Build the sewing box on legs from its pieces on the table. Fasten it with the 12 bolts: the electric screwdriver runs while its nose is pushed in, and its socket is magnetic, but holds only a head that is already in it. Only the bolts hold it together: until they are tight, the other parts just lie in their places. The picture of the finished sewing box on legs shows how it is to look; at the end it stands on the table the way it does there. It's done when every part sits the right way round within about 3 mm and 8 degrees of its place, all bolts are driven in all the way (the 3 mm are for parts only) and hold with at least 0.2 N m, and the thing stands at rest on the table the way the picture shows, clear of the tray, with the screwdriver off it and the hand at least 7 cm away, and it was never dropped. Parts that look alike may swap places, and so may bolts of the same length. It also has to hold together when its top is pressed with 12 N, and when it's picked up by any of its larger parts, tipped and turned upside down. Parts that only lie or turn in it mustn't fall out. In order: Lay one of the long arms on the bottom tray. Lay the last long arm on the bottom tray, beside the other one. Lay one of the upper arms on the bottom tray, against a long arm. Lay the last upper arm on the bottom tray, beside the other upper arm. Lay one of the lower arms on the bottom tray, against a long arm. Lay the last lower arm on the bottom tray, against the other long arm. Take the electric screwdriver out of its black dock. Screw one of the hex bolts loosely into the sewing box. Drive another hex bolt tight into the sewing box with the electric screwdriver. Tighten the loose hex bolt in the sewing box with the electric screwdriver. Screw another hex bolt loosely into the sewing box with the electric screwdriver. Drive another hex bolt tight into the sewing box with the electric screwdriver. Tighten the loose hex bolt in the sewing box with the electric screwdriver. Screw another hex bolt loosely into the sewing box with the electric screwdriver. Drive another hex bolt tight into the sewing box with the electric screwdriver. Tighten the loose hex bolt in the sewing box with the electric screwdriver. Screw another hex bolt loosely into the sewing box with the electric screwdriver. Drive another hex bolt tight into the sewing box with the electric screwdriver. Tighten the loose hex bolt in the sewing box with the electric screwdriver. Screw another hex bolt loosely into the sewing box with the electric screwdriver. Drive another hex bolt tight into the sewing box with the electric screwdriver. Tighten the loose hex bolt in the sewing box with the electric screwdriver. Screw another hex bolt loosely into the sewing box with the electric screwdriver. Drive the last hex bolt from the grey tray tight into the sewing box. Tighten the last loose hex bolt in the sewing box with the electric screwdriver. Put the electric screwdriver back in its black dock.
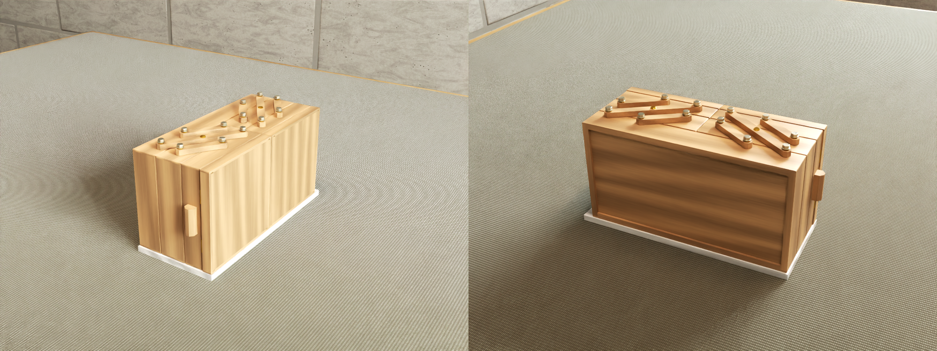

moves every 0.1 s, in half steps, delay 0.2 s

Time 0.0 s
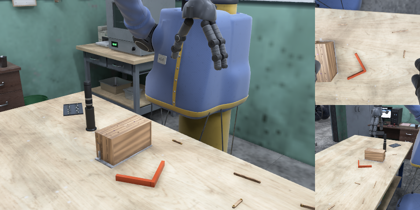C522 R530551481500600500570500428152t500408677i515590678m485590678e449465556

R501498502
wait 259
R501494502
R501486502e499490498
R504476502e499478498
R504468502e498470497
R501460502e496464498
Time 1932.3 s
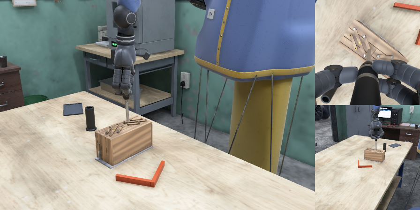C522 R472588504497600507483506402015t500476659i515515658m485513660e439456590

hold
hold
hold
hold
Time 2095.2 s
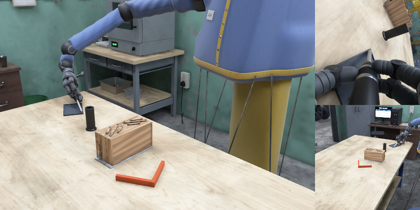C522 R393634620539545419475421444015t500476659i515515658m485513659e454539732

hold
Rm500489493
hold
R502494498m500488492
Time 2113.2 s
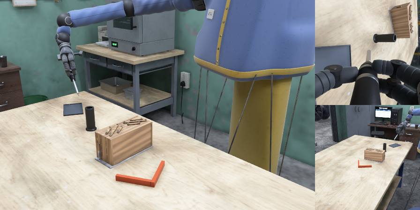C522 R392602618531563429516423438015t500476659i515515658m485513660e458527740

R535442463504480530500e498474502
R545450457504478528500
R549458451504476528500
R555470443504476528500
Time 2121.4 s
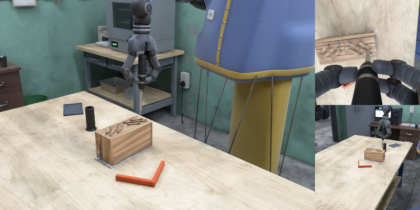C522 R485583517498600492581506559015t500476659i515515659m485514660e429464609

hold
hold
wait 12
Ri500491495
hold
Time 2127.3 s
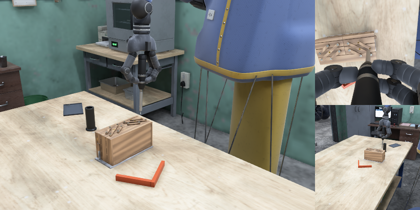C522 R485583517498600492581506559015t500476659i515515659m485513660e429464609

hold
hold
hold
hold
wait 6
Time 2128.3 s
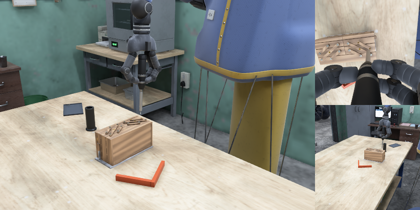C522 R485583517498600492581506559015t500476659i515515659m485513660e429464609

hold
hold
hold
hold
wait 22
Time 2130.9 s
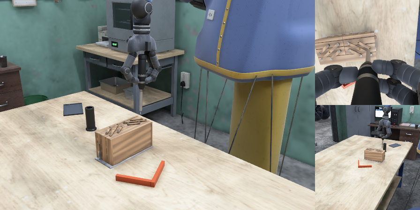C522 R485583517498600492581506559015t500476659i515515659m485513660e429464609

hold
hold
hold
hold
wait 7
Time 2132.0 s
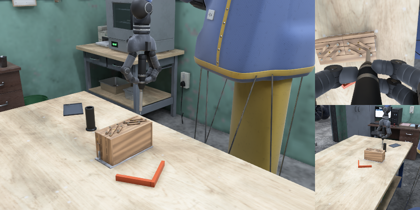C522 R485583517498600492581506559015t500476659i515515659m485513660e429464609

hold
hold
hold
hold
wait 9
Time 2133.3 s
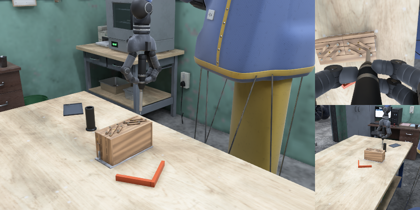C522 R485583517498600492581506559015t500476659i515515659m485513660e429464609

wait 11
Ri500490494
hold
hold
Rt500512495
hold
hold
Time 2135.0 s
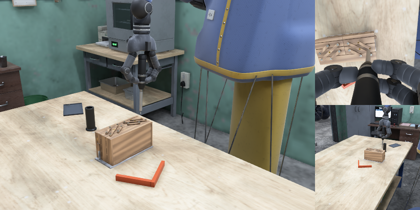C522 R485583517498600492581506559015t500476659i515515658m485513660e429464609

hold
hold
hold
Rt500512494
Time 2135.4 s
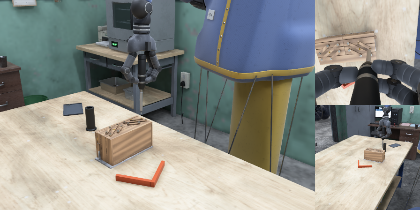C522 R485583517498600492581506559015t500476659i515515658m485513660e429464609

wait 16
Ri500491495
hold
hold
hold
hold
hold
hold
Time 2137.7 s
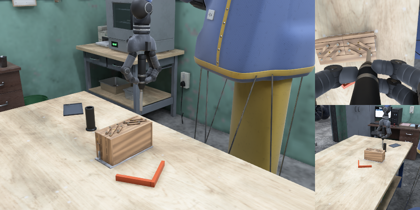C522 R485583517498600492581506559015t500476659i515515658m485513660e429464609

hold
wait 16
Rm500490495
hold
hold
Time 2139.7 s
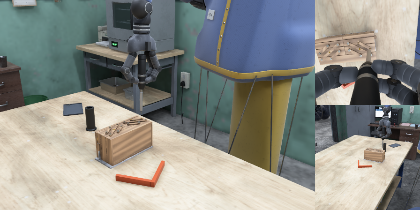C522 R485583517498600492581506559015t500476659i515515658m485513660e429464609

hold
hold
hold
hold
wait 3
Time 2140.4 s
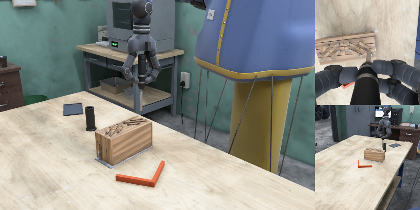C522 R485583517498600492581506559015t500476659i515515658m485513660e429464609

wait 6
R504498500
R504506500
R504512500
R504514498
R504512498e500506494
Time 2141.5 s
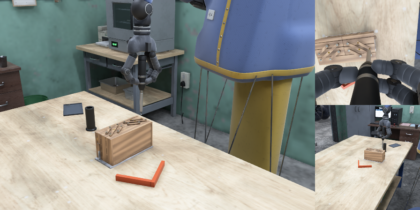C522 R485584517498600492581506559015t500476659i515515658m485513660e429466608

R504506500
hold
hold
hold
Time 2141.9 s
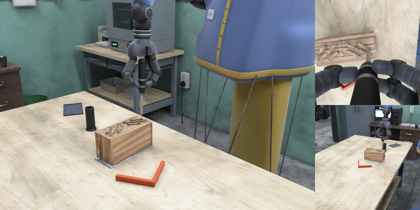C522 R485587517498600492581506559015t500476659i515515658m485513660e429466608

hold
hold
hold
hold
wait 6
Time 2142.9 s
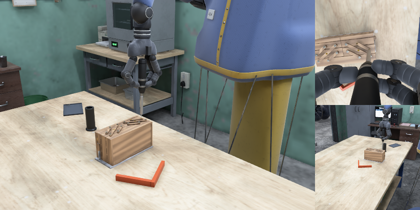C522 R485586517498600492581506559015t500476659i515515658m485513660e429466608

hold
hold
hold
hold
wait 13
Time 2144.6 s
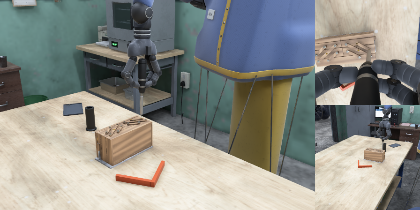C522 R485586517498600492581506559015t500476659i515515658m485513660e429466608

hold
hold
hold
hold
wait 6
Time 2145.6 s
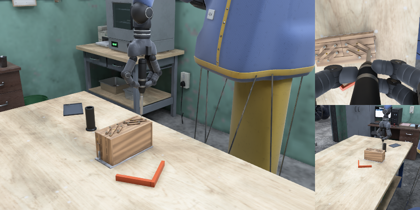C522 R485586517498600492581506559015t500476659i515515658m485513660e429466608

hold
hold
hold
hold
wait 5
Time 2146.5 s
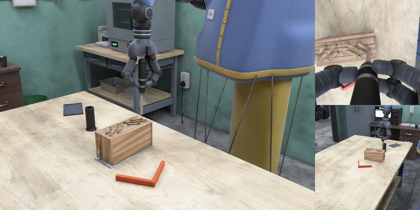C522 R485586517498600492581506559015t500476659i515515658m485513660e429466608

hold
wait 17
R504498498
R504500496
R504504498
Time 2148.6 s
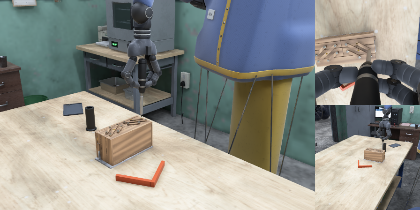C522 R485587517498600492581506559015t500476659i515515658m485513660e429466608

R504504498
R502502500
R502498500
hold
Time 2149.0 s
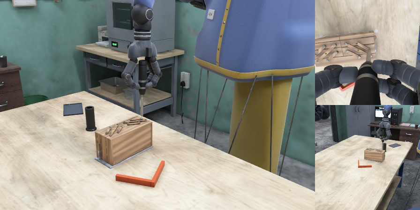C522 R485588517498600492581506559015t500476659i515515658m485513660e429467607

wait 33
Rt500513493
hold
hold
hold
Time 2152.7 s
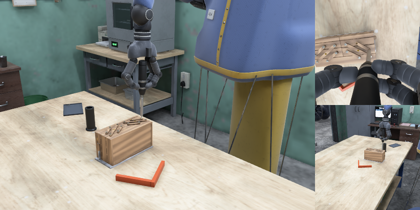C522 R485588517498600492581506559015t500476659i515515658m485513660e429467607

hold
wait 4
Ri500491496
hold
hold
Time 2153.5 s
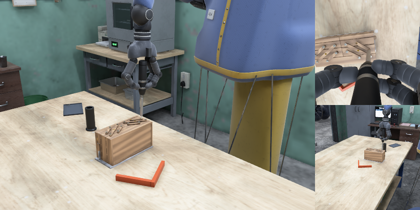C522 R485588517498600492581506559015t500476659i515515659m485513660e429467607

hold
hold
hold
hold
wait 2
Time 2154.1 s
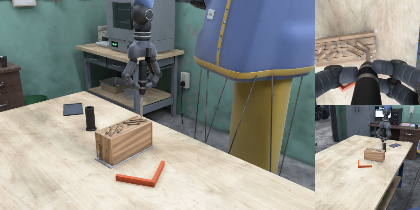C522 R485588517498600492581506559015t500476659i515515659m485514660e429467607

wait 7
Rt500512494
R502498500
R502500502i500491495
R502504502
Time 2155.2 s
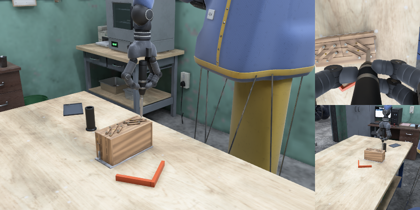C522 R485588517498600492581506559015t500476659i515515659m485513660e429467607

R502504500
R502502500
R504500498
hold
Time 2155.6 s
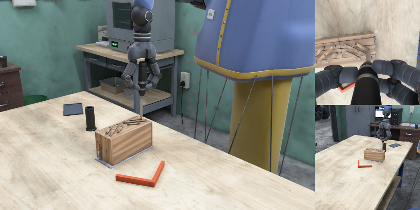C522 R485589518498600492581506559015t500476659i515515658m485513660e429468607

hold
hold
R502500500
hold
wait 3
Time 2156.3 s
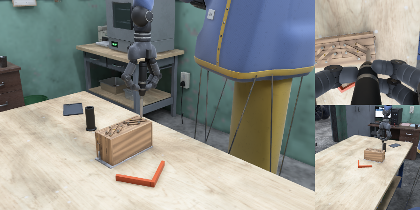C522 R485589517498600492581506559015t500476659i515515658m485513660e429468607

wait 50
R504498500
R506498502
R508498504
R508498504
R506498502
R504498502m500490494
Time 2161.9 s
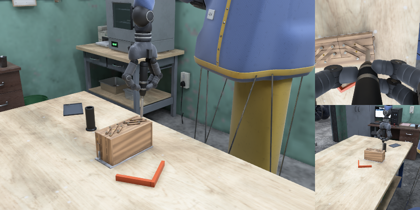C522 R486589518498600492581506559015t500476659i515515658m485513660e429468607

hold
R502498498
R500498494
R500498494
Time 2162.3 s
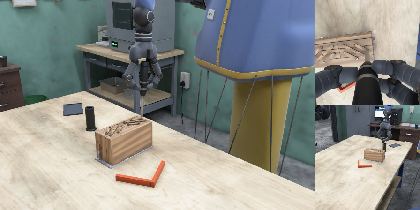C522 R486589519498600492581506559015t500476659i515515658m485514660e428468607

R500500496
hold
hold
hold
